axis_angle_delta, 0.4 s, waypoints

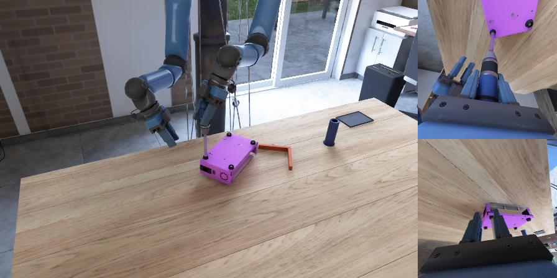R 436 -374 896, 26 43 -87, -86 50 -1, 28. L 487 -286 994, 14 -49 -86, 98 20 4, 38. Base. Camera 1356 -606 1547, -77 31 -56, 37 93 0

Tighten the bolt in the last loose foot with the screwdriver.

right position: 0.0 -0.1 0.0; rotation: 0.34 0.91 0.22 0.2
left position: 0.7 0.1 -0.2; rotation: 0.07 1.00 -0.04 2.6; gripper: 2.8
base: 0.0 0.0 0.0
